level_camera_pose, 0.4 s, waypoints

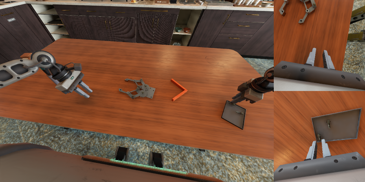R 556 438 278, 7 99 10, -61 12 -79, 17. L -255 382 283, 42 90 -6, -14 0 -99, 24. Base. Head 8 52. Camera 1245, 0 79 61, 100 0 0
R639609320507599510439512421017 L436596321542590494486500401024 B500500500 E500500

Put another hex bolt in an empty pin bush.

R639611320507599510439512421017 L436595321
